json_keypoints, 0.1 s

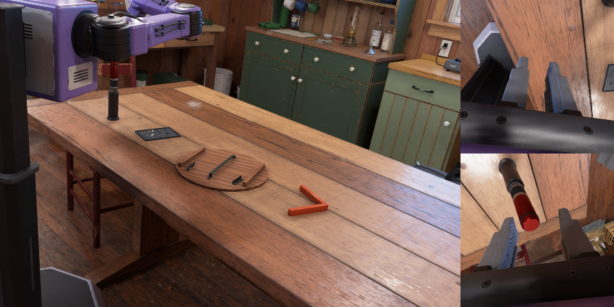R 532 14 276, -7 38 -92, -84 48 26, 52. L 386 93 189, 0 1 -100, 60 -80 0, 24. Base. Camera -989 -906 639, 89 26 -38, 32 -94 12
{"right": {"points": [540.6, -30.9, 386.9, 562.0, -2.9, 266.6, 501.7, 31.6, 285.5]}, "left": {"points": [386.3, 92.7, 308.5, 399.3, 75.8, 188.4, 373.2, 110.9, 188.6]}, "base": [0.0, 0.0, 0.000]}

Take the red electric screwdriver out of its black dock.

{"right": {"points": [544.3, -7.8, 392.8, 572.8, 17.2, 273.4, 502.8, 32.2, 281.5]}, "left": {"points": [386.3, 92.6, 308.5, 399.2, 75.6, 188.4, 373.2, 110.7, 188.6]}, "base": [0.0, 0.0, 0.001]}
